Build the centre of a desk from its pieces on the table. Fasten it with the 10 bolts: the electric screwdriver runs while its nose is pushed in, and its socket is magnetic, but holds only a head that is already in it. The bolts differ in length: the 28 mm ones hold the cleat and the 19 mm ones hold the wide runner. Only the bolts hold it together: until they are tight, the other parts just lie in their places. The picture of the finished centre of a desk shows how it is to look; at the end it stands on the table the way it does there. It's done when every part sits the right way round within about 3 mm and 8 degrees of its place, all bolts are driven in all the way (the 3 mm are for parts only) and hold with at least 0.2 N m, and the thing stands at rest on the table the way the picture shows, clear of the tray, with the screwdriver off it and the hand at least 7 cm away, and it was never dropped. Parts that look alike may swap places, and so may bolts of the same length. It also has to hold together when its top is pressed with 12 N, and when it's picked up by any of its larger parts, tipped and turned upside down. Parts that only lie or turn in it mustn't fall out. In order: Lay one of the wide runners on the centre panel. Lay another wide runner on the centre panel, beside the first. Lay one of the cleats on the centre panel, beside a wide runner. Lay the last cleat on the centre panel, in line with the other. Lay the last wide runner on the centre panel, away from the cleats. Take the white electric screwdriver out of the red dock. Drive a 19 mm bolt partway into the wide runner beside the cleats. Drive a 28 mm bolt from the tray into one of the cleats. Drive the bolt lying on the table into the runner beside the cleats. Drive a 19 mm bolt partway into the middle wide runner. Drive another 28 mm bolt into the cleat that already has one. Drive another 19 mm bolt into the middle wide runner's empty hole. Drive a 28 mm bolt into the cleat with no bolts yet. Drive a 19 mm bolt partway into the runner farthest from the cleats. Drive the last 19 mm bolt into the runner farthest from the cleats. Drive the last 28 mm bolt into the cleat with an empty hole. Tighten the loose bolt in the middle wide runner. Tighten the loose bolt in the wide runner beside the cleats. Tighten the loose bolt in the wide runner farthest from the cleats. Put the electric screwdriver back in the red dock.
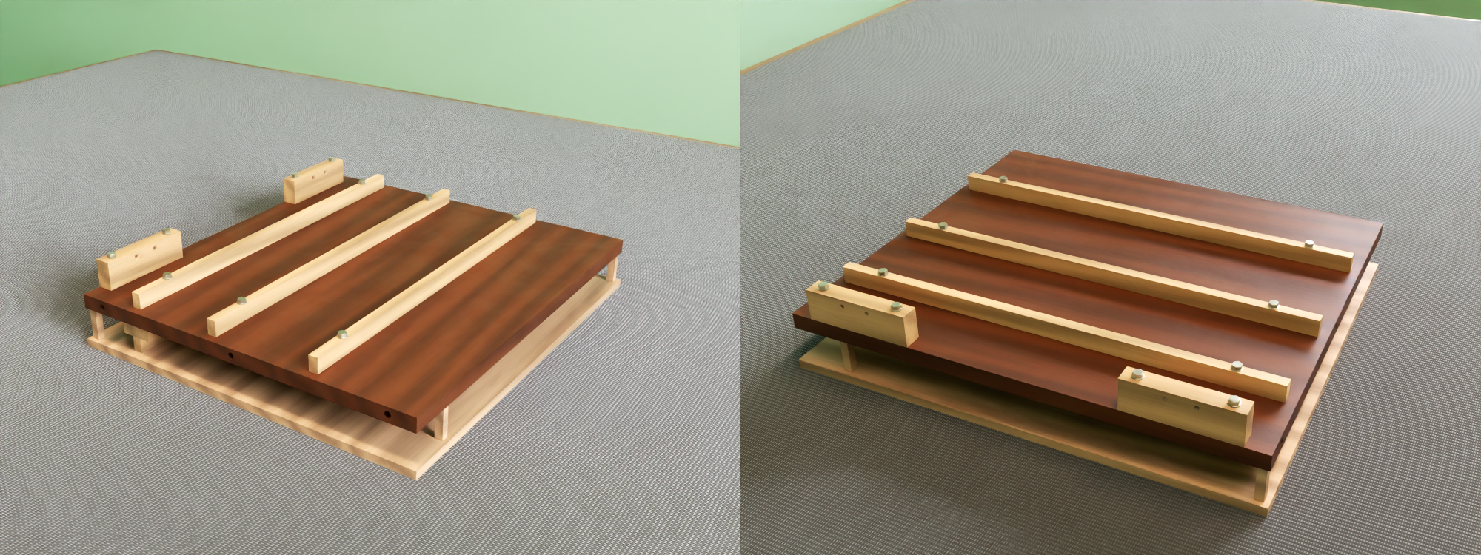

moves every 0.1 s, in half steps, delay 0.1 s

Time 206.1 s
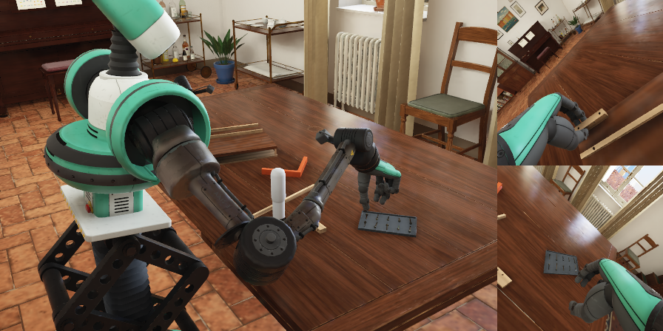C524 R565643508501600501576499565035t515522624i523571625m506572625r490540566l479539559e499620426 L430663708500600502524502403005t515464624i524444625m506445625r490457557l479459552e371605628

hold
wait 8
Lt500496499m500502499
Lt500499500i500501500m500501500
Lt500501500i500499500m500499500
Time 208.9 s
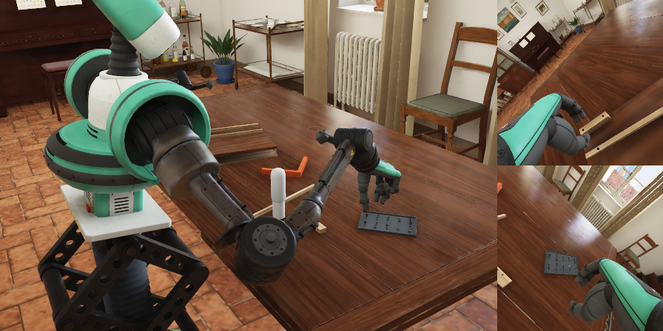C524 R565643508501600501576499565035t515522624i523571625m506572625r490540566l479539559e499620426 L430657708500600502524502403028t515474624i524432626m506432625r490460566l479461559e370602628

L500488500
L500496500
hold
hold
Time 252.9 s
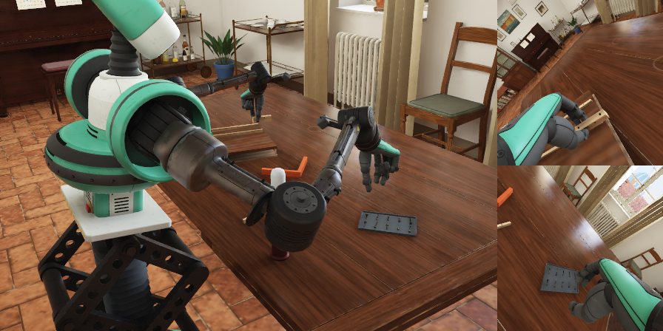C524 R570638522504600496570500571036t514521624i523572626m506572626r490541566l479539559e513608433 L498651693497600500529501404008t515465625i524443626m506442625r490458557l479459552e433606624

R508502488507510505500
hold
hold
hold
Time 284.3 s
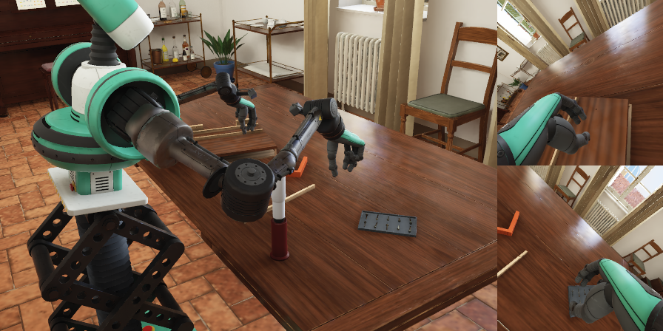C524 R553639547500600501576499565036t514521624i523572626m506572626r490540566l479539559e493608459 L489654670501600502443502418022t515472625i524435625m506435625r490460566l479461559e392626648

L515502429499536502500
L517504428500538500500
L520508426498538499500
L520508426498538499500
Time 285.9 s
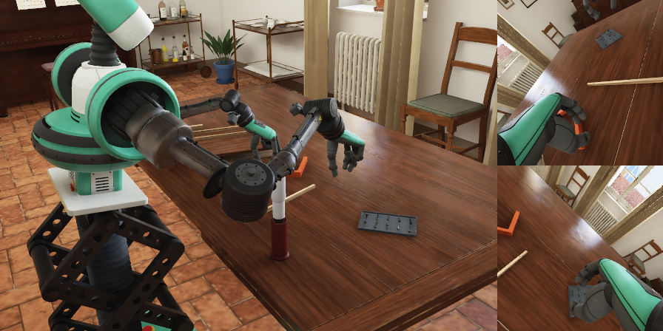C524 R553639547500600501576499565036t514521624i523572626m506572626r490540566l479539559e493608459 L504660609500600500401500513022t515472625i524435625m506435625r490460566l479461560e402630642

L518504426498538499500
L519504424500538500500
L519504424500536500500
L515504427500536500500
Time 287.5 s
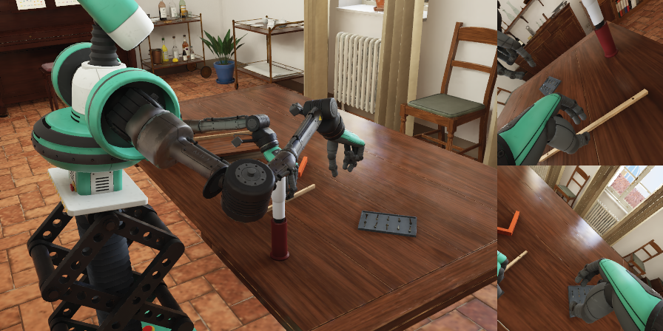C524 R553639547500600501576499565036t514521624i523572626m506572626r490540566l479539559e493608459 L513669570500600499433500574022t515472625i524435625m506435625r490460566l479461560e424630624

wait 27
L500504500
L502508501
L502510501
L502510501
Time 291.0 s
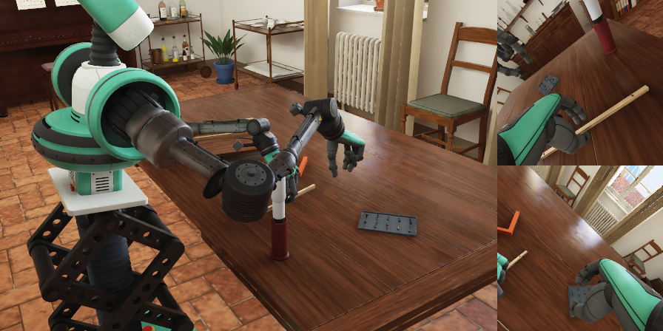C524 R553639547500600501576499565036t514521624i523572626m506572626r490540566l479539559e493608459 L514673570500600499433500574022t515472625i524435625m506435625r490460566l479461560e424631624

L500510500
L500510500
L500500500
hold
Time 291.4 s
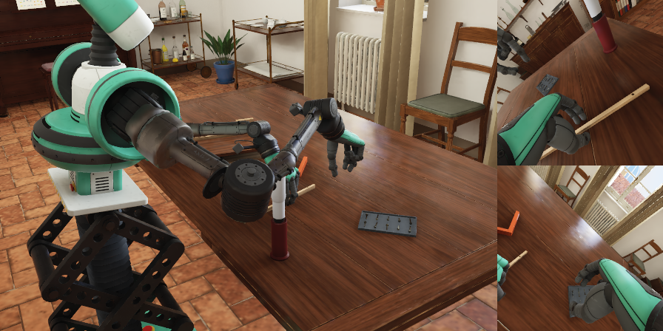C524 R553639547500600501576499565036t514521624i523572626m506572626r490540566l479539559e493608459 L514674570500600499433501574023t515472625i524435625m506435625r490460566l479461560e423631623

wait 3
Lt499500499
hold
L499498502
hold
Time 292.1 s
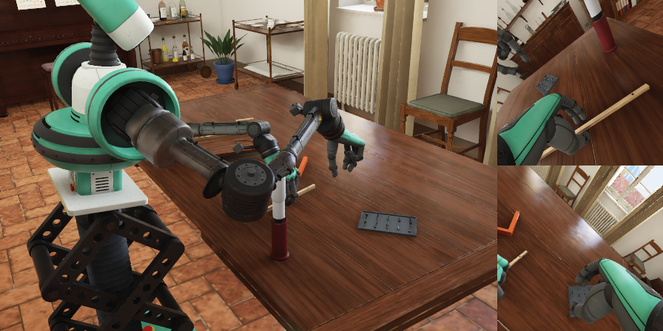C524 R553639547500600501576499565036t514521624i523572626m506572626r490540566l479539559e493608459 L514674570500600499433500574022t515472624i524435625m506435625r490460566l479461560e423631623

L499496502t500497500i500503500m500504500
Li500504500m500505500
Lt500497501i500505500m500505500
Lt500497501i500505500m500505500
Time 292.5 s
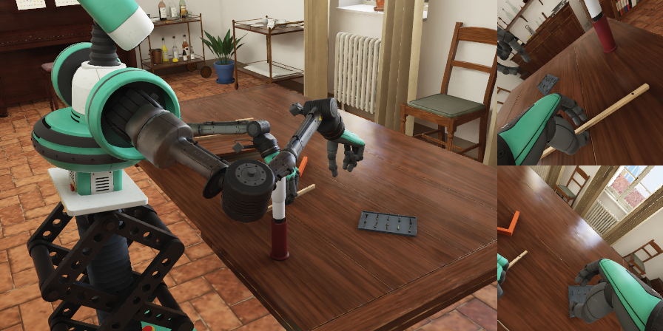C524 R553639547500600501576499565036t514521624i523572626m506572626r490540566l479539559e493608459 L514674570500600499433500574017t515470624i524437625m506438626r490460566l479461560e423631623

Lt500496500i500505500m500505500
Lt500494500i500505500m500505500
Lt500494500i500505500m500506500
Lt500495500i500505500m500506500
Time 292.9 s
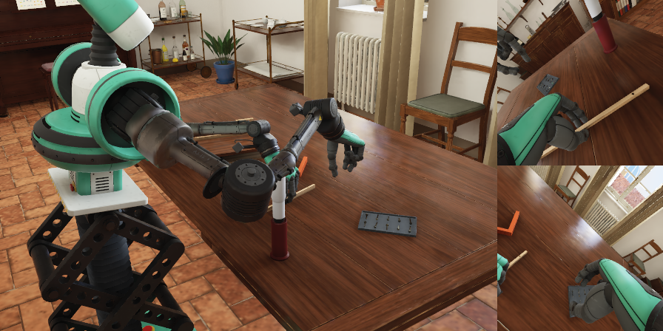C524 R553639547500600501576499565036t514521624i523572626m506572626r490540566l479539559e493608459 L514674570500600499433500574007t515465625i524444625m506444626r490460566l479461560e423631623

Lt500497499i499501500m500502499
Lt501494498i499502499m500502498r500500498l500500498
Li499501499r500500497
Ll501500497
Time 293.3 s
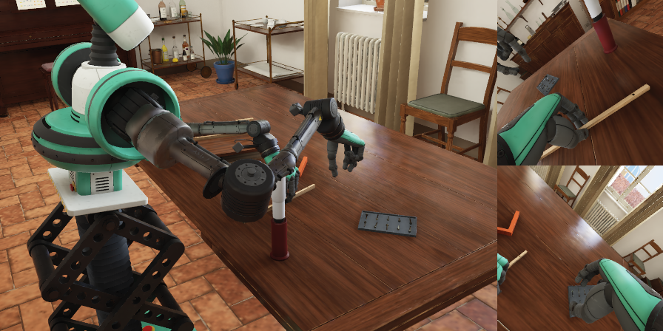C524 R553639547500600501576499565036t514521624i523572626m506572626r490540566l479539559e493608459 L514674570500600499433500574004t515464625i524445626m506445626r491460566l479461559e423631623

Lt500495498m500503498r500500497l501499498
Ll500499498
Lt500496499r499499498
hold
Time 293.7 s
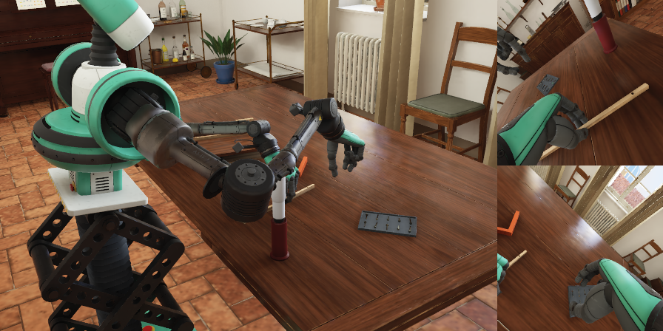C524 R553639547500600501576499565036t514521624i523572626m506572626r490540566l479539559e493608459 L514674570500600499433500574004t515464624i524445626m507445626r491460562l479460556e423631623

hold
hold
hold
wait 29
Lt501495498
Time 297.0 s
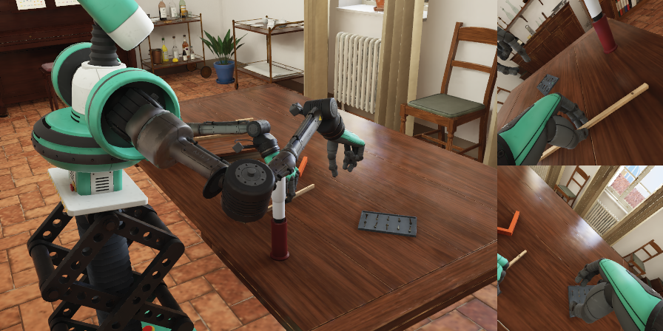C524 R553639547500600501576499565036t514521624i523572626m506572626r490540566l479539559e493608459 L514674570500600499433500574004t515464625i524445626m507445625r490459561l478460555e423631623

L500494500
L500486500
L499474504
L497462509500502500500
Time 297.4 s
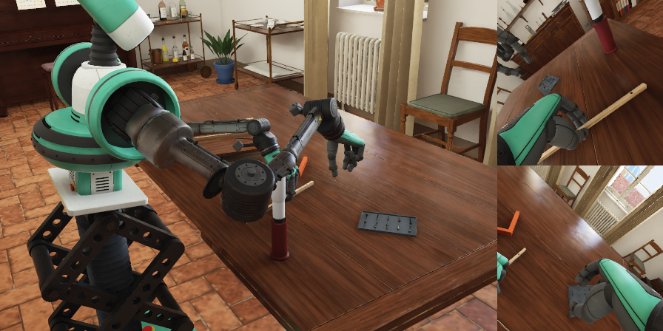C524 R553639547500600501576499565036t514521624i523572626m506572626r490540566l479539559e493608459 L514672570500600499433500574004t515464624i524445626m507445625r490459561l478460555e424631624

L490456522500504500500
L481458540500506500500
L473466565500508500500
L465474585500512500500
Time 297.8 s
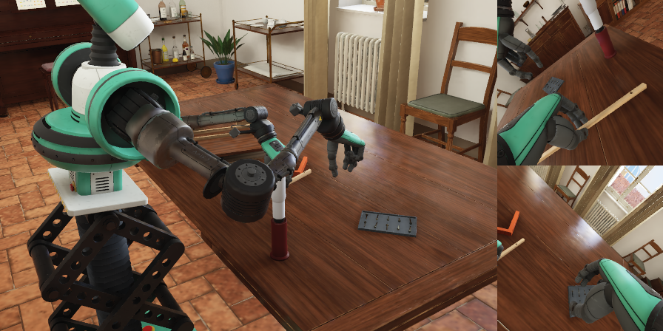C524 R553639547500600501576499565036t514521624i523572626m506572626r490540566l479539559e493608459 L511663576500600499435501576004t515464624i524445626m507445625r490459561l478460555e422629628

L461482597499514502500
L461484597499514502500t500496499
L462484595499514502500
L461482599499514502500
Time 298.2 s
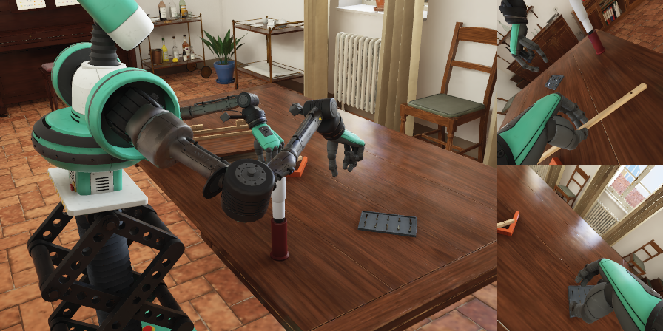C524 R553639547500600501576499565036t514521624i523572626m506572626r490540566l479539559e493608459 L503659596500600499443501582004t515464624i524445626m507446625r490459561l478460555e414627638

L460484600499514502500m500502499
L463488599499514502500
L463490597499514502500
L463490597500514500500
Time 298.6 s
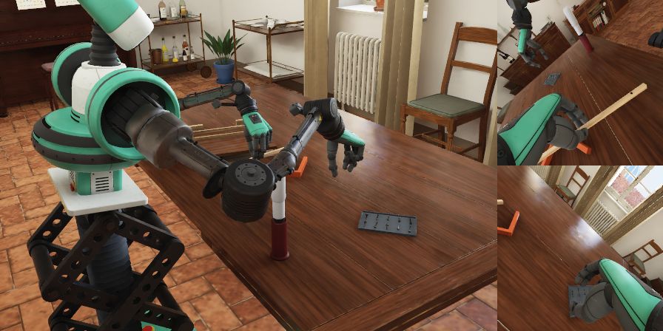C524 R553639547500600501576499565036t514521624i523572626m506572626r490540566l479539559e493608459 L495656617500600498451501587004t515464624i524445626m507445625r490459561l478460555e406623646

L461490599500514500500
L458492600502514501500
L458492600502512501500
L459494596502512501500
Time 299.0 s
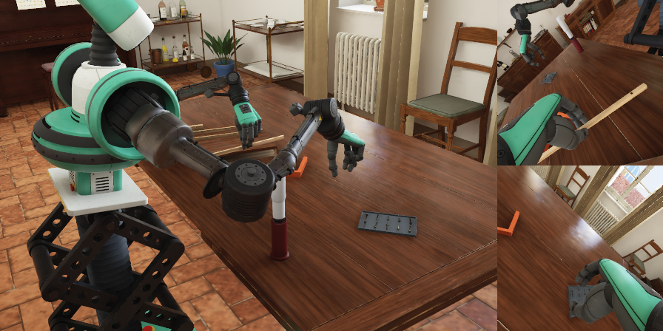C524 R553639547500600501576499565036t514521624i523572626m506572626r490540566l479539559e493608459 L486655638500600499460501592004t515464624i524445626m507445625r490459561l478460555e399619652

L459496596499512502500e487472519
L459498596499514502500
L461502590502512501500
L467510575502510501500
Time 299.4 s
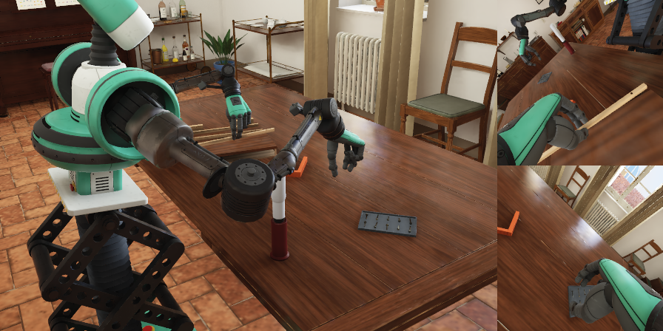C524 R553639547500600501576499565036t514521624i523572626m506572626r490540566l479539559e493608459 L478654658500600498469502595004t515464624i524445626m507445625r490459561l478460555e397614655

L477518553502506501500
L487526531502504501500
L493528514
L499522504
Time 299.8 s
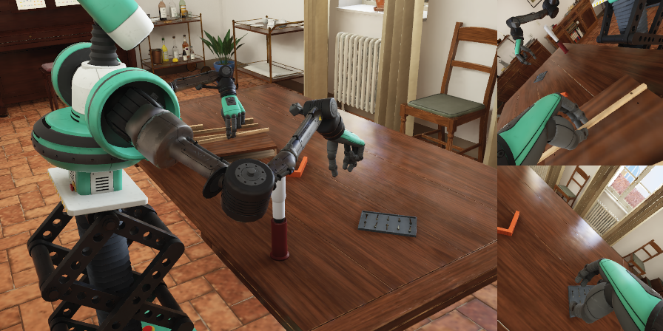C524 R553639547500600501576499565036t514521624i523572626m506572626r490540566l479539559e493608459 L473658668500600499473501596004t515464624i524445626m507445625r490459561l478460555e397612656

L500512500
hold
hold
hold
hold
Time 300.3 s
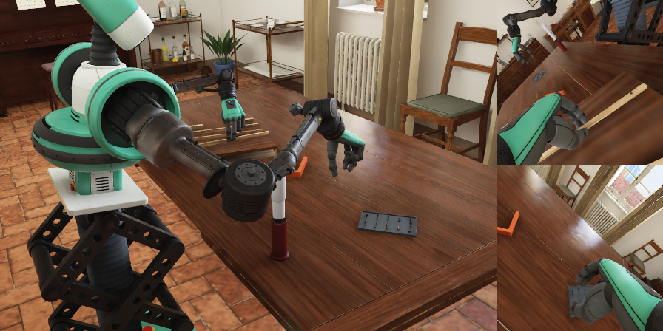C524 R553639547500600501576499565036t514521624i523572626m506572626r490540566l479539559e493608459 L473661669500600500473500596004t515464624i524445626m507445625r490459561l478460555e397613656

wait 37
L500500500
L499502502498502499500
L499502502496502501500
L501504503495504502500
L501504503493504502500
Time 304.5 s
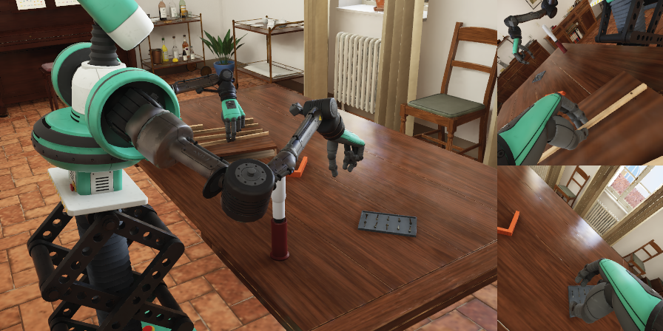C524 R553639547500600501576499565036t514521624i523572626m506572626r490540566l479539559e493608459 L473661669499600498474502597004t515464624i524445626m507445625r490459561l478460555e398613656

L499506502493506502500
L497508501494504500500
L498508499496504501500
L497508501
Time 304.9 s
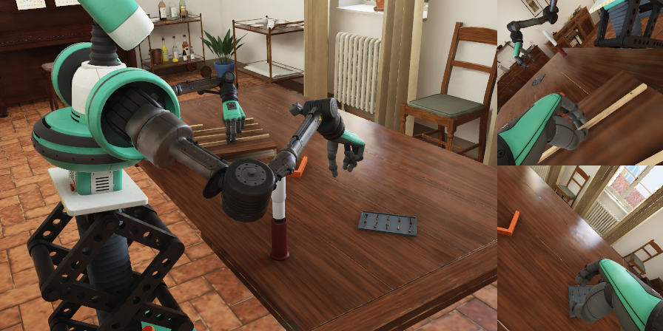C524 R553639547500600501576499565036t514521624i523572626m506572626r490540566l479539559e493608459 L473663669499600493477507597004t515464624i524445626m507445625r490459561l478460555e402613655

L499506502
L500504500
hold
L500500500
